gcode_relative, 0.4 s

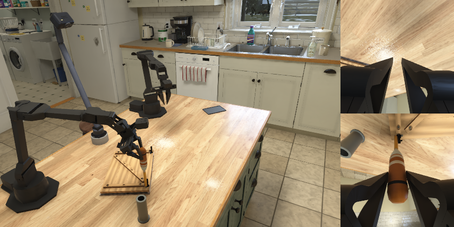R 503 -215 198, 43 26 -86, -51 86 0, 31. L 302 289 195, 19 -16 -97, 64 77 0, 15. Camera 1051 -849 784, -48 76 -44, 86 51 -5

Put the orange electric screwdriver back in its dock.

T1 G91 G1 X0.3 Y0.0 Z2.2 A0.1 B-0.1 C0.0 S26.6
T2 G91 G1 X-0.1 Y0.0 Z0.3
